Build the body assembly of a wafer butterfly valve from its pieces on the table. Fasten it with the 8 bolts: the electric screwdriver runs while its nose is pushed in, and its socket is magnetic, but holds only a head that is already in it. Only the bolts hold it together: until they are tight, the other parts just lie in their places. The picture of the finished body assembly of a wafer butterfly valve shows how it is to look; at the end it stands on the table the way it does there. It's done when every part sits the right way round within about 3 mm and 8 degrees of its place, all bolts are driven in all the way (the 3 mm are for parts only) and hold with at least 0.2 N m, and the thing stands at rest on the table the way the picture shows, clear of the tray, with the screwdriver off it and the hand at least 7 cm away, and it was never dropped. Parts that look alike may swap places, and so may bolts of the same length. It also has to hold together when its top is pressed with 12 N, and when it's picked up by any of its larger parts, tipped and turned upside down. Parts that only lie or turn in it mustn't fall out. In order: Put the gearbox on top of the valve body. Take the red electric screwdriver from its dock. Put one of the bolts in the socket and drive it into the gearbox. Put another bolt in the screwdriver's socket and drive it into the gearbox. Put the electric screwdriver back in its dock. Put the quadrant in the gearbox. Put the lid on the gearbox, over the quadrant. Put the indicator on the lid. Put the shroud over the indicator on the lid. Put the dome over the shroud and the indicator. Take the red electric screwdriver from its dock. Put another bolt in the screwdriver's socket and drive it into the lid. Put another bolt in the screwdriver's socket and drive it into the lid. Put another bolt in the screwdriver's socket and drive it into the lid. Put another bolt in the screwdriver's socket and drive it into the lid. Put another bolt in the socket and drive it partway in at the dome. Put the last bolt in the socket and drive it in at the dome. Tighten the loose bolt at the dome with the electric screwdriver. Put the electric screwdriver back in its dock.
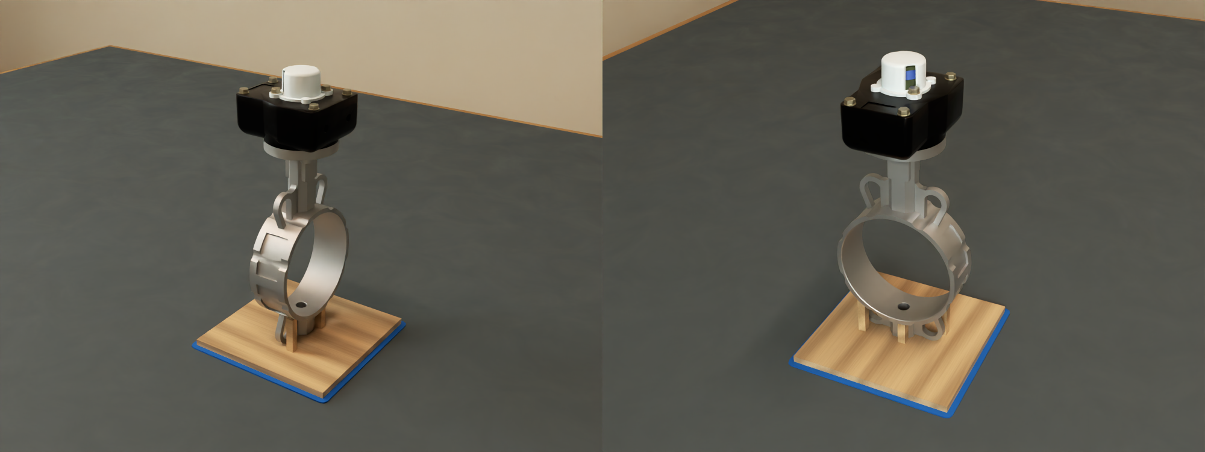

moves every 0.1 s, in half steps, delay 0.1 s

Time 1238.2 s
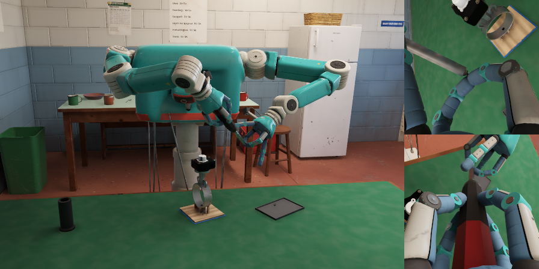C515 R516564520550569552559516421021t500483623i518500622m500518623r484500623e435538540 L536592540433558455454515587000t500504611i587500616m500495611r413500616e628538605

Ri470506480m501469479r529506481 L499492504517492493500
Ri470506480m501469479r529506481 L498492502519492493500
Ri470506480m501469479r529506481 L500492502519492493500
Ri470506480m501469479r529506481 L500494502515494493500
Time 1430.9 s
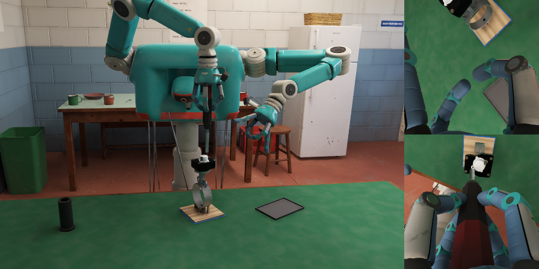C515 R504558533501600501402501517021t500483623i518500622m500517622r484500623e440477558 L541587547443573462451507587009t500511611i590500614m500489611r410500614e628525605

R498506498t501520488i470504480m503469479r529504481
R498504500t501520488i470504480m503469479r529504481
R498502502t501520488i470504480m503469479r529504481
R500502502t501520488i470504480m503469479r529504481
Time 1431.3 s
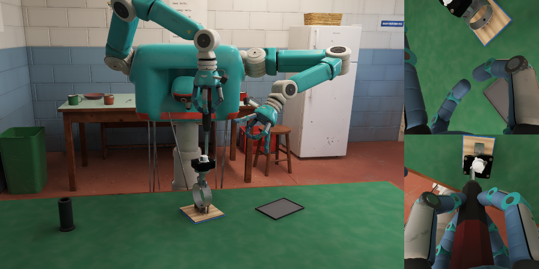C515 R503560533501600501402501517021t500483623i518500622m500517622r484500623e440478557 L541587547443573462451507587009t500511611i590500614m500489611r410500614e628525605

Rt501520488i470504480m503469479r529504481
Rt501520488i470504481m503469480r529504481
Rt501520488i470504481m503469480r529504481
Rt501520488i470504481m503469480r529504481
Rt501520488i470504480m503469479r529504481
Rt501520488i470504481m503469479r529504481
Rt501520488i470504481m503469479r529504481
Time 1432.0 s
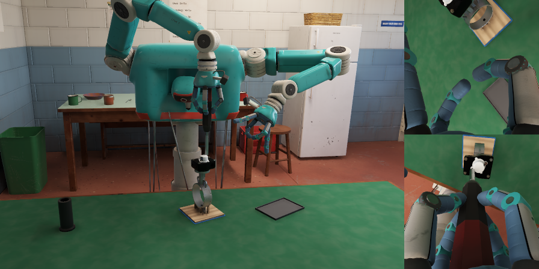C515 R503560533502600501402501517021t500483623i518500622m500517622r484500623e441478557 L541587547443573462451507587009t500511611i590500614m500489611r410500614e628525605

Rt501520488i470504481m503469479r529504481
Rt501520488i470504481m503469479r529504481
Rt501520488i470504481m503469479r529504481
Rt501520488i470504481m503469479r529504481
Rt501520488i470504481m503469479r529504481
Rt501520488i470504481m503469479r529504481
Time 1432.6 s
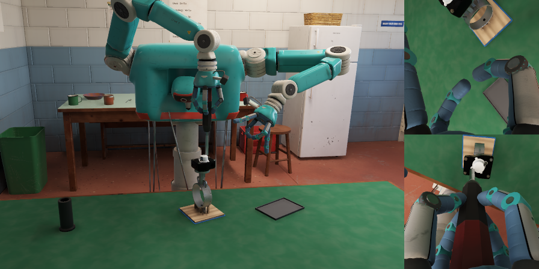C515 R503560533502600501402501517021t500483623i518500622m500517622r484500623e441478557 L541587547443573462451507587009t500511611i590500614m500489611r410500614e628525605

Rt501520488i470504481m503469479r529504481
Rt501520488i470504481m503469479r529504481
Rt501520488i470504481m503469479r529504481
Rt501521488i470504481m503469479r529504481
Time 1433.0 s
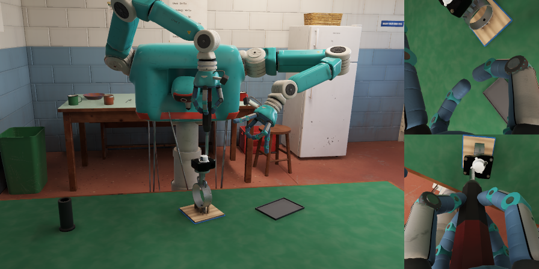C515 R503560533502600501402501517021t500483623i518500622m500517622r484500623e441478557 L541587547443573462451507587009t500511611i590500614m500489611r410500614e628525605

Ri470504480m503469479r529504480
Rt501520488i470504481m503469480r529504481
Rt501520488i470504481m503469480r529504481
Rt501521488i470504481m503469480r529504481
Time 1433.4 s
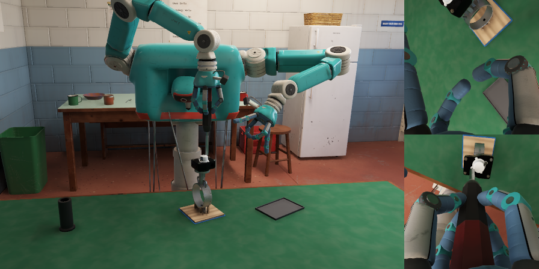C515 R503560533502600501402501517021t500483623i518500622m500517623r484500623e441478557 L541587547443573462451507587009t500511611i590500614m500489611r410500614e628525605

Rt501521488i470504481m503469479r529504481
Rt501521488i470504481m503469479r529504481
Rt501520488i470504481m503469479r529504481
R500494502i470504480m503469479r529504480
R500492500i470504480m503469479r529504480
R500494498t501521488i470504481m503469479r529504481
R498498500t501521488i470504481m503469479r529504481
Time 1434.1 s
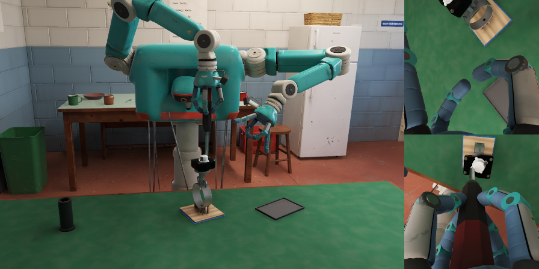C515 R503560533501600501401501517021t500483623i518500622m500517623r484500623e441478557 L541587547443573462451507587009t500511611i590500614m500489611r410500614e628525605

R500500502i470504480m503469478r529504480
R500498502i470504480m503469478r529504480
Ri470504480m503469479r529504480
Rt501521487i470504480m503469479r529504480
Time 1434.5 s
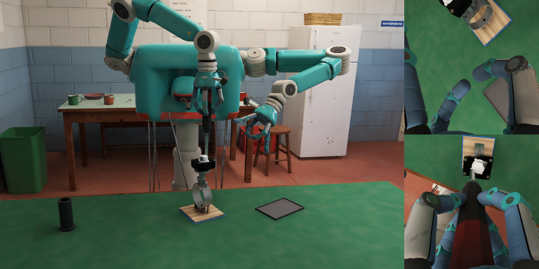C515 R503561533501600501402501517021t500483623i518500622m500517622r484500623e441478557 L541587547443573462451507587009t500511611i590500614m500489611r410500614e628525605

Rt501521487i470504480m503469479r529504480
R500496502i470504480m503469479r529504480
Ri470504480m503469479r529504480
Ri470504480m503469479r529504480
Ri470504480m503469479r529504480
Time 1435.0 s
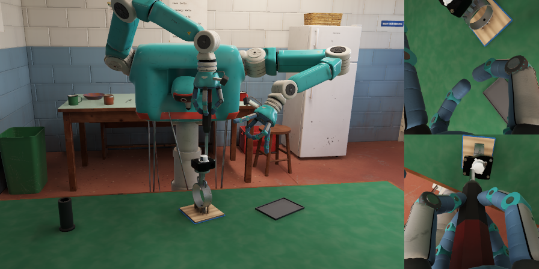C515 R503561533501600501402501517021t500483623i518500622m500517622r484500623e441479557 L541587547443573462451507587009t500511611i590500614m500489611r410500614e628525605

Ri470504480m503469479r529504480
Ri470504480m503469479r529504480
Ri470504480m503469479r529504480
Ri470504480m503469479r529504480
Ri470504480m503469479r529504480
Rt501521487i470504480m503469479r529504480
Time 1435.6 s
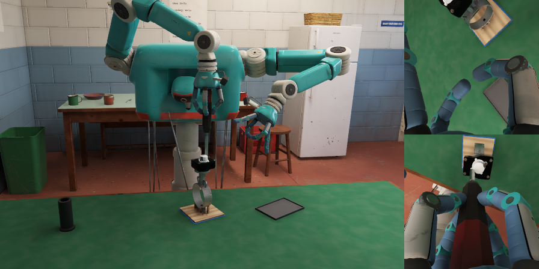C515 R503561533501600501402501517021t500483623i518500622m500517622r484500623e441479557 L541587547443573462451507587009t500511611i590500614m500489611r410500614e628525605

Rt501521487i470504480m503469479r529504480
Rt501521487i470504480m503469479r529504480
Rt501521487i470504480m503469479r529504480
Rt501521487i470504480m503469479r529504480
Rt501521487i470504480m503469479r529504480
Rt501521487i470504480m503469479r529504480
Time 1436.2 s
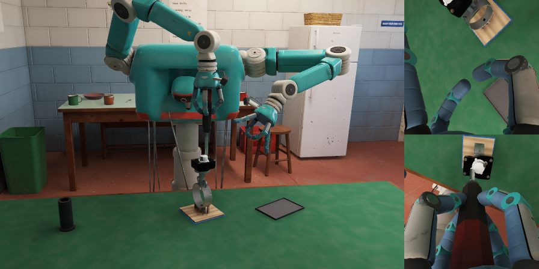C515 R503561533501600501402501517021t500483623i518500622m500517622r484500623e441479557 L541587547443573462451507587009t500511611i590500614m500489611r410500614e628525605

Rt501521487i470504480m503469479r529504480
Rt501521487i470504480m503469479r529504480
Rt501521487i470504480m503469479r529504480
Rt501521487i470504480m503469479r529504480
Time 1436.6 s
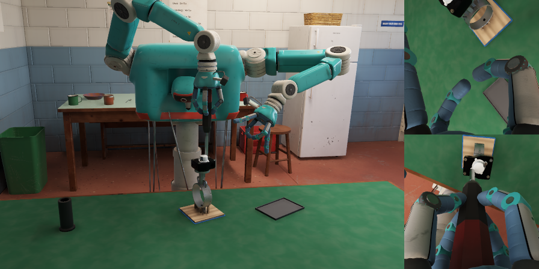C515 R503561533501600501402501517021t500483623i518500622m500517622r484500623e441479557 L541587547443573462451507587009t500511611i590500614m500489611r410500614e628525605

Rt501521487i470504480m503469479r529504480
Rt501521487i470504480m503469479r529504480
Rt501521487i470504480m503470479r529504480
Rt501521487i470504480m503469479r529504480
Rt501521487i470504480m503469479r529504480
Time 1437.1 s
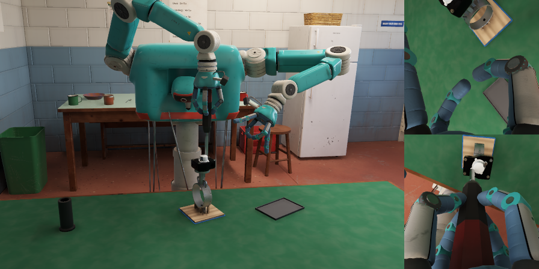C515 R503561533501600501402501517021t500483623i518500622m500517622r484500623e441479557 L541587547443573462451507587009t500511611i590500614m500489611r410500614e628525605

Rt501521487i470504480m503469479r529504480
Rt501521487i470504480m503470479r529504480
Rt501521487i470504480m503470479r529504480
Rt501521487i470504480m503469479r529504480
Rt501521487i470504480m503469479r529504480
Rt501521487i470504480m503469479r529504480
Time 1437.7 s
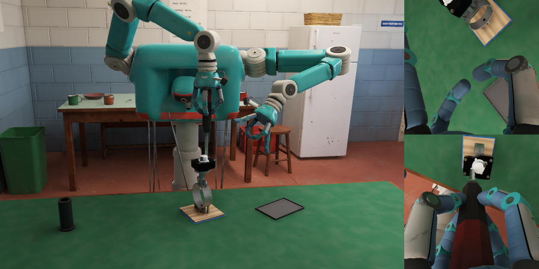C515 R503561533501600501402501517021t500483623i518500622m500517622r484500623e441479557 L541587547443573462451507587009t500511611i590500614m500489611r410500614e628525605

Rt501521487i470504480m503470480r529504480
Rt501521487i470504480m503470480r529504480
Rt501521487i470504480m503469479r529504480
Rt501521487i470504480m503469479r529504480
Rt501521487i470504480m503469479r529504480
Rt501521487i470504480m503470480r529504480
Rt501521487i470504480m503470480r529504480
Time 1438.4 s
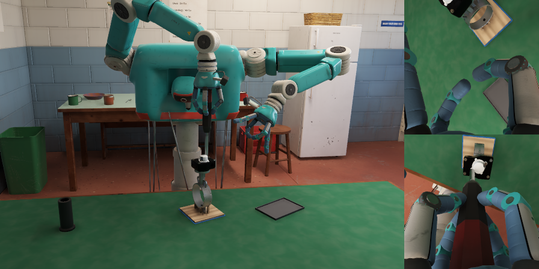C515 R503561533501600501402501517021t500483623i518500622m500517622r484500623e441479557 L541587547443573462451507587009t500511611i590500614m500489611r410500614e628525605

Rt501521487i470504480m503470479r529504480
Rt501521487i470504480m503469479r529504480
Rt501521487i470504480m503469479r529504480
Rt501521487i470504480m503470479r529504480
Rt501521487i470504480m503470480r529504480
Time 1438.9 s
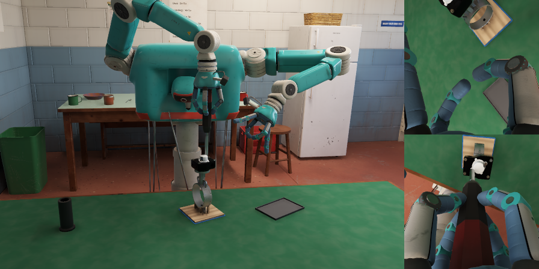C515 R503561533501600501402501517021t500483623i518500622m500517622r484500623e441479557 L541587547443573462451507587009t500511611i590500614m500489611r410500614e628525605

Rt501521487i470504480m503470480r529504480
Rt501521487i470504480m503469479r529504480
Rt501521487i470504480m503469479r529504480
Rt501521487i470504480m503469479r529504480
Rt501521487i470504480m503470480r529504480
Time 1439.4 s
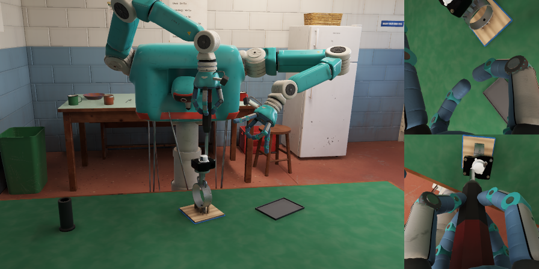C515 R503561533501600501402501517021t500483623i518500622m500517622r484500623e441479557 L541587547443573462451507587009t500511611i590500614m500489611r410500614e628525605

Rt501521487i470504480m503470480r529504480
Rt501521487i470504480m503470480r529504480
Rt501521487i470504480m503469479r529504480
Rt501521487i470504480m503469479r529504480
Rt501521487i470504480m503470479r529504480
Rt501521487i470504480m503470480r529504480
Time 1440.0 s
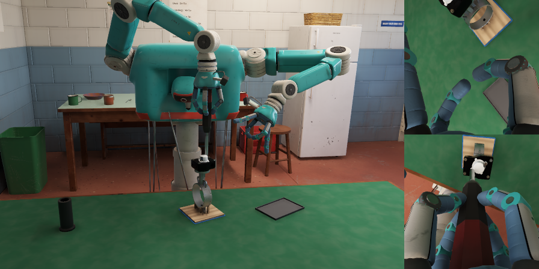C515 R503561533501600501402501517021t500483623i518500622m500517622r484500623e441479557 L541587547443573462451507587009t500511611i590500614m500489611r410500614e628525605

Rt501521487i470504480m503470480r529504480
Rt501521487i470504480m503469479r529504480
Rt501521487i470504480m503469479r529504480
Rt501521487i470504480m503470480r529504480
Rt501521487i470504480m503470480r529504480
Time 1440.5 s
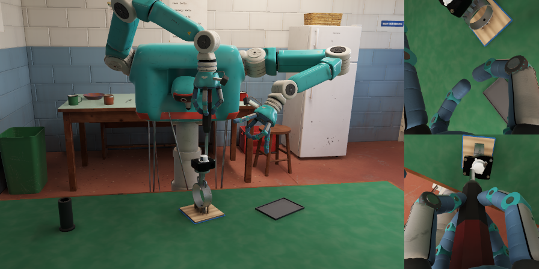C515 R503561533501600501402501517021t500483623i518500622m500517622r484500623e441479557 L541587547443573462451507587009t500511611i590500614m500489611r410500614e628525605

Rt501521487i470504480m503470480r529504480
Rt501521487i470504480m503469479r529504480
Rt501521487i470504480m503469479r529504480
Rt501521487i470504480m503470480r529504480
Rt501521487i470504480m503470480r529504480
Rt501521487i470504480m503470480r529504480
Rt501521487i470504480m503469479r529504480
R496496503t501521487i470504480m503469479r529504480
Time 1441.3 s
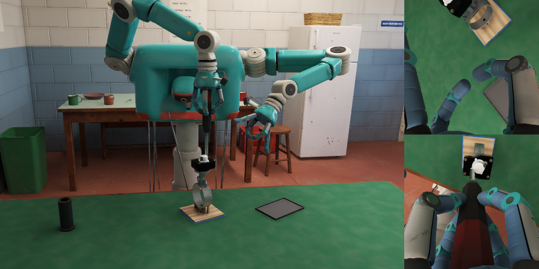C515 R503561533501600501402501517021t500483623i518500622m500517622r484500623e441479557 L541587547443573462451507587009t500511611i590500614m500489611r410500614e628525605

R494496503t501521487i470504480m503470480r529504480
R492496503t501521487i470504480m503470480r529504480
R492498503t501521487i470504480m503470480r529504480
R494498503t501521487i470504480m503469479r529504480
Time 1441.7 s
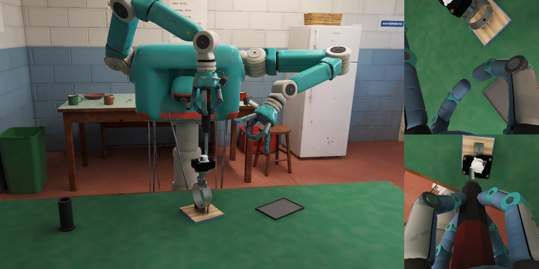C515 R502561533502600501402501517021t500483623i518500622m500517623r484500623e439478557 L541587547443573462451507587009t500511611i590500614m500489611r410500614e628525605

R496498503t501521487i470504480m503470480r529504480
R496498503t501521487i470504480m503470480r529504480
R494496503t501521487i470504480m503470480r529504480
Rt501521487i470504480m503469479r529504480
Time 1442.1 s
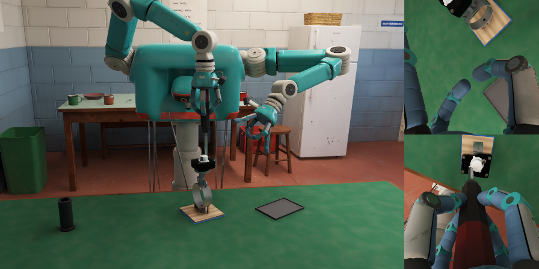C515 R502561533502600500402502517021t500483622i518500622m500518623r484500623e439478557 L541587547443573462451507587009t500511611i590500614m500489611r410500614e628525605

Rt501521488i470504480m503469479r529504480
Rt501521488i470504480m503469479r529504480
Rt501521488i470504480m503469479r529504480
Rt501521488i470504480m503469479r529504480
Rt501521487i470504480m503469478r529504480
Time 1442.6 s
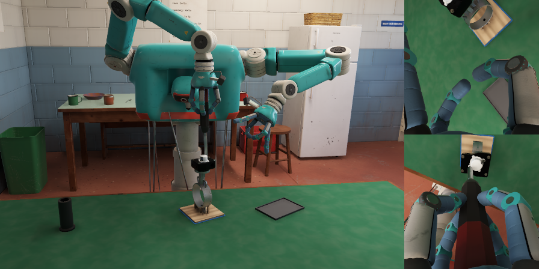C515 R501561533502600500402502517021t500483622i518500622m500518623r484500623e439477557 L541587547443573462451507587009t500511611i590500614m500489611r410500614e628525605

Rt501521487i470504480m503469478r529504480
Rt501521488i470504480m503469479r529504480
Rt501521488i470504480m503469479r529504480
Rt501521488i470504480m503469479r529504480
Ri470504480m503469478r529504480
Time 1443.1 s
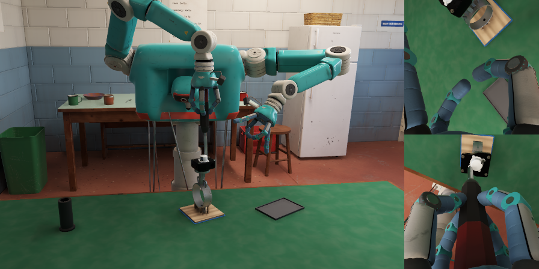C515 R501561533502600501402502517021t500483622i518500622m500518623r484500623e439477557 L541587547443573462451507587009t500511611i590500614m500489611r410500614e628525605

Ri470504480m503469478r529504480
Rt501521488i470504480m503469479r529504480
Rt501521488i470504480m503469479r529504480
Ri470504480m503469478r529504480
Ri470504480m503468478r529504480
Ri470504480m503469478r529504480
Rt501521488i470504480m503469479r529504480
Rt501521488i470504480m503469479r529504480
Ri470504480m503469478r529504480
Ri470504480m503468478r529504480
Ri470504480m503468478r529504480
Rt501521488i470504480m503469479r529504480
Rt501521488i470504480m503469479r529504480
